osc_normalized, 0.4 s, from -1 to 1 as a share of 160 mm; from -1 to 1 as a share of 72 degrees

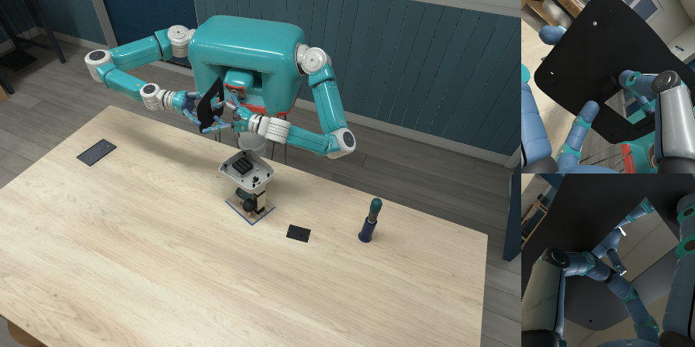R 384 0 391, 0 100 0, 0 0 100, 4, tips 0 -8 110, 78 0 121, 0 9 111, -84 0 117. L 401 30 391, -11 -99 3, 1 3 100, 32, tips 0 23 123, 96 0 108, 0 -22 123, -97 0 108. Base. Camera 1210 449 1079, -64 -22 -74, -31 95 -1

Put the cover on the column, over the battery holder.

[0.000, 0.000, 0.000, 0.000, 0.000, 0.000, 1.00, 0.000, 0.000, 0.000, 0.000, 0.000, 0.000, 0.000, 0.000, 0.000, 0.000, 0.000, 0.000, -0.004, -0.085, 0.004, 0.000, 0.000, 0.000, 0.49, 0.000, 0.000, 0.000, 0.000, 0.000, 0.000, 0.000, 0.000, 0.000, 0.000, 0.000, 0.000, 0.000, 0.000, 0.000]
